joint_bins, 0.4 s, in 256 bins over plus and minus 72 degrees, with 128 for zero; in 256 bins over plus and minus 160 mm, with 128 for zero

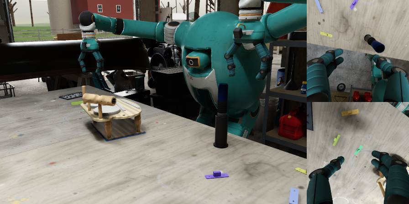R joints 97 82 -60 96 -82 96 98, 520 -340 191, 0 0 -100, -49 87 0, 66, tips 0 -42 146, 12 41 147, -12 41 147. L joints 88 113 -53 114 -68 93 -54, 389 423 245, 0 -1 -100, 14 -99 1, 71, tips 0 44 145, 12 -43 147, -12 -43 147. Torso joints 407. Base. Camera 1090 890 383, -59 -77 -26, -79 61 -3

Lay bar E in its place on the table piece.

121 130 121 120 125 117 96 135 128 132 127 128 124 128 128 124 128 125 138 108 116 125 114 106 125 128 122 128 128 135 129 128 135 129 129 128 128 128
